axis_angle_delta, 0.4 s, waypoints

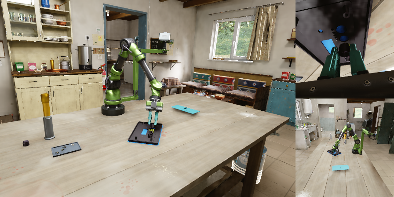R 406 41 48, 34 -37 -87, 74 67 0, 23. Camera 1120 -569 438, -76 60 -25, 61 79 3

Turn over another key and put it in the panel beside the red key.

position: 0.1 0.0 -0.7; gripper: 0.0
